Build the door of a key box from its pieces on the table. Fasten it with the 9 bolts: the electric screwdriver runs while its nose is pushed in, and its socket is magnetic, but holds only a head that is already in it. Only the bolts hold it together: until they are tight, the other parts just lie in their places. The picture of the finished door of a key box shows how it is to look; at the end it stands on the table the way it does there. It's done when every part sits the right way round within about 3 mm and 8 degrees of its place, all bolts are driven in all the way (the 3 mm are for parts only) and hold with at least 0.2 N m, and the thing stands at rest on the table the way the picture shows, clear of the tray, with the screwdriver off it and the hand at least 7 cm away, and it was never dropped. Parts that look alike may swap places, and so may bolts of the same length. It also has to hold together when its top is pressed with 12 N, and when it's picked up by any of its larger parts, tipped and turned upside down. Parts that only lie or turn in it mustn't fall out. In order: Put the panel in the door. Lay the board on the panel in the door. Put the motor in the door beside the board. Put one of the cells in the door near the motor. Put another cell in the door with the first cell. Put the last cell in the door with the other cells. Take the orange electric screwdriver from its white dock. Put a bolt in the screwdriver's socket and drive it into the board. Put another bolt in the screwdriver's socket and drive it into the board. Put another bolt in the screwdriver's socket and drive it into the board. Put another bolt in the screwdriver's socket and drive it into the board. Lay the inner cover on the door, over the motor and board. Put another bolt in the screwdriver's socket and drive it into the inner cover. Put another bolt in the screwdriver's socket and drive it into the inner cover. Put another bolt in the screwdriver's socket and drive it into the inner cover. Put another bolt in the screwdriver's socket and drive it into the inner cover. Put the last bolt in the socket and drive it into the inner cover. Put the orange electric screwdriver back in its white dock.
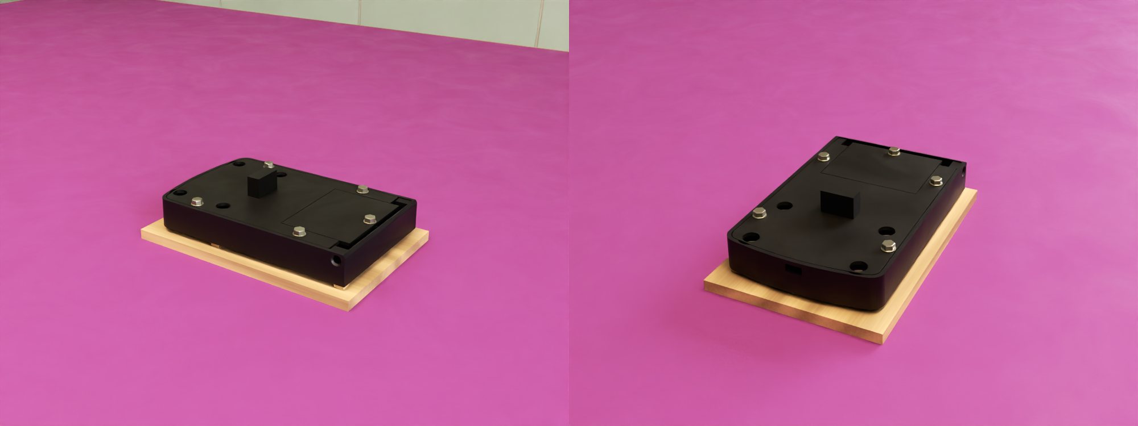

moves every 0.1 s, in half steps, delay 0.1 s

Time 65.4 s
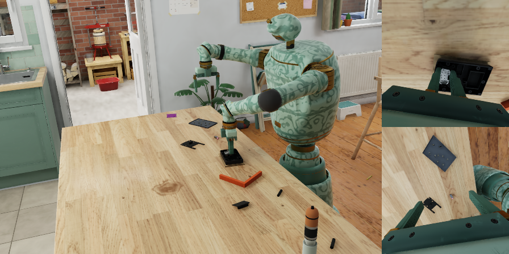C521 R515640741499600500597501523110e539600807 L539695658502600500506500400022e573613601

L502504499501500502500
L503504501
hold
hold
hold
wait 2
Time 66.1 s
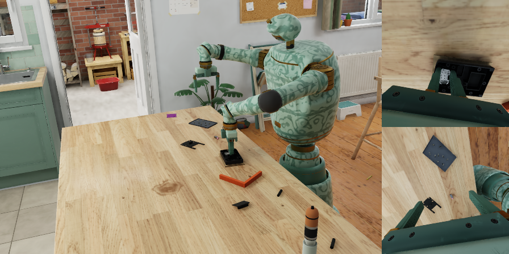C521 R515640741499600500597501523110e539600807 L539696658501600500506500400022e574614601

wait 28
L503500501500500500514
hold
hold
L501500502500500500497
hold
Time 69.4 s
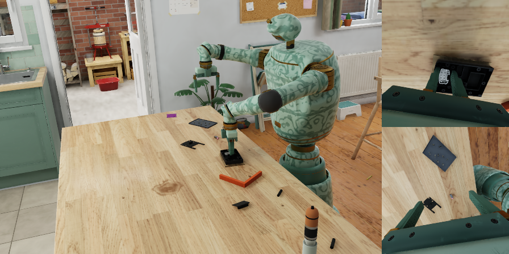C521 R515640741499600500597501523110e539600807 L539696658501600500506500400027e574614601

hold
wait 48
R499500503
R493506508503500501500 L500492500
R485514514505502502494 L500482500
R471528528512504501500 L500470500
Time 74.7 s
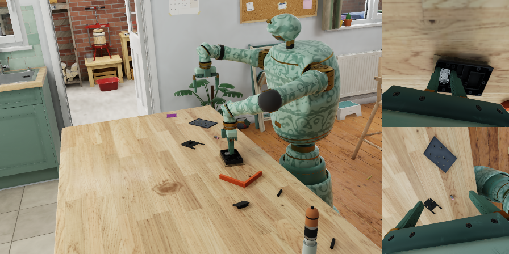C521 R514641742499600502597501522108e539601808 L539695658501600500506500400024e573614601

R458540541516506501495 L501460497
R446550549518506500500 L502444495500502500500
R440554555521506501494 L505432488500508500500
R435558557522506504500 L512432470500524500500
R431560559522506504494 L520434452500540500505
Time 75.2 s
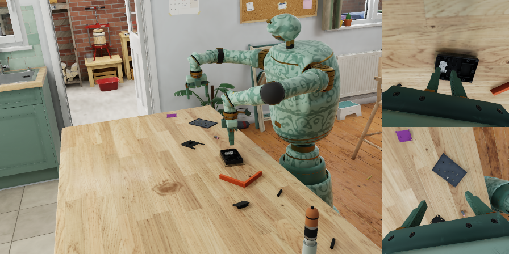C521 R500654754500598518599497517093e538605807 L540681656500600500501500400024e575605598

R435560557524508503500 L525436438499550498500
R437560557525508505494 L526438431499554498500
R435560557523506506500 L527436428499556498500
R435556557523506506494 L526436427499556498505
R435556557523506506500 L525436429499554498500
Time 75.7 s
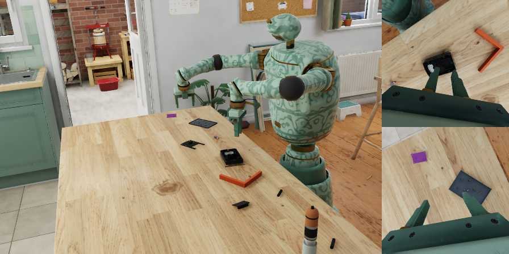C521 R482670770499592539600497509075e534614800 L547663639500600500454500411035e590597584

R435558553521506507497 L525436429500554500500
R446558545519504506500 L526438427500556500500
R463554534514502506500 L524442427497554499505
R480540519 L522446437497548499500
R493526504 L520452450499540498500
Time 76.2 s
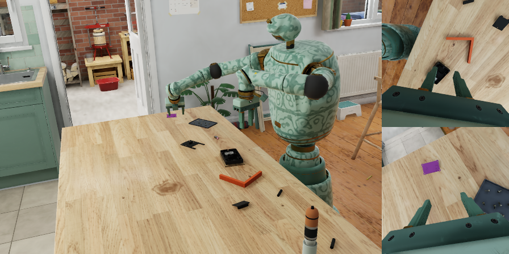C521 R468686782499584554600499504072e530624788 L553646619499600500416500445039e608594574

R499514498 L514468466499528498500
R500508500 L508482480499516498500
L504490489499508498500
L502494495
L502498499498502501500
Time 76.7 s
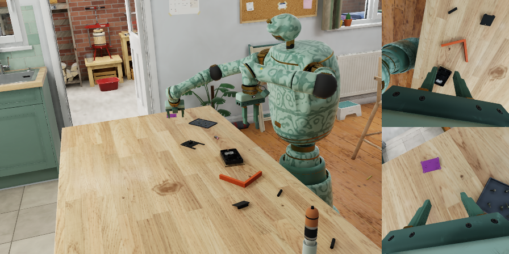C521 R468689782498584554600500505072e530626787 L556639612500600500407500462039e615593572

hold
L502500499500500500500
hold
hold
B500493500
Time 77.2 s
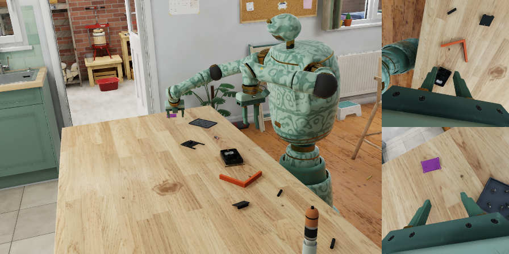C521 R468689782497584554600500505072e530626787 L556639612500600500407500463039e615593572

B499480500
R500502504500500500500 B499467500
B499458500
B499456500
B499459501
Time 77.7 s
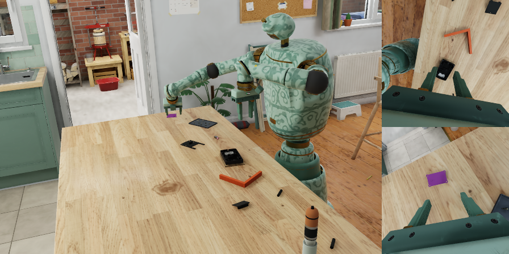C521 R463689797497584554600500505072e526626799 L552639627500600500407500463039e612593584

B499466501
B499479500
hold
hold
R501496497
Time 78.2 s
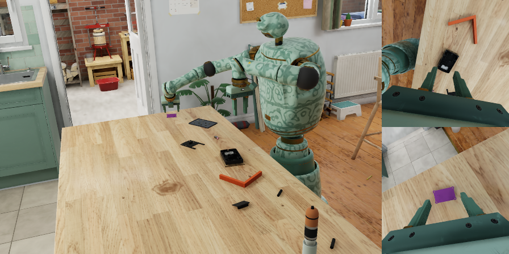C521 R460689809497584554600500505072e522626813 L549639639500600500407500463039e608593598

hold
L500498504
hold
hold
hold
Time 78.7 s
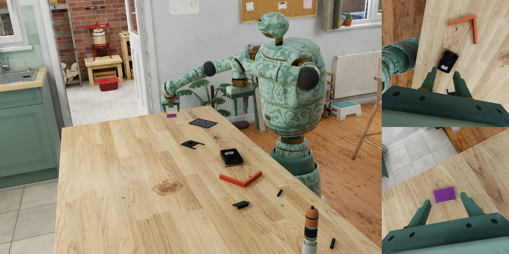C521 R460689809497584554600500505072e522626813 L548639639500600500407500463039e608593598

hold
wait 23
R501500502
R500506504
R499514507
R497526508
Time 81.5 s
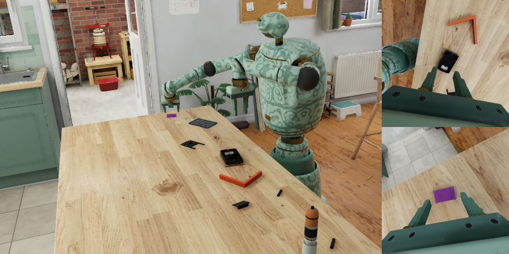C521 R460690809497584554600500505072e523626813 L549639639500600500407500463039e608593598

R496530511
R497524513
R498516510498500501500
R499510507
R500506504
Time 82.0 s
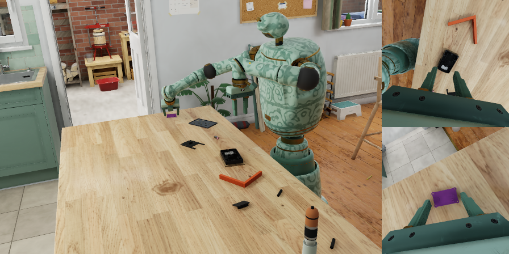C521 R459696812498584554600500504072e523629811 L548639639500600500407500463039e608593598

R502504504
R502504504
hold
hold
R502498499500500500495
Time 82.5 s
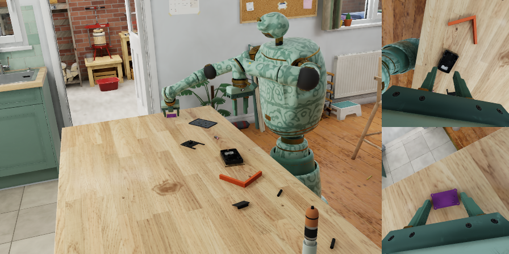C521 R459698813497584553600500504072e523630811 L549639639500600500407500463039e608593598

hold
R500498500500500500495
hold
R500500500500500500495
hold
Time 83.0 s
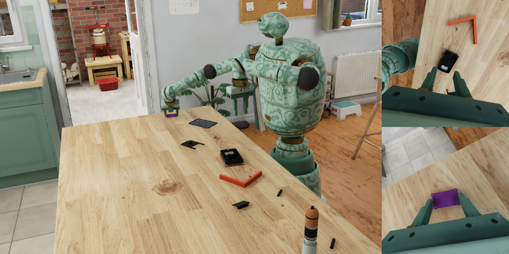C521 R459698813498584554600500504062e523630811 L548639639500600500407500463039e608593598

hold
hold
R502498499500500500495
hold
R501498502
hold
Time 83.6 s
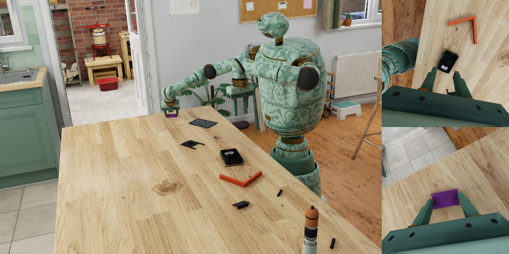C521 R459698812498584554600500504060e523630811 L548639639500600500407500463039e608593598

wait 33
R500496500
R501484502
R504470498499496498500
R508456489497490495500
R517452476495480487500
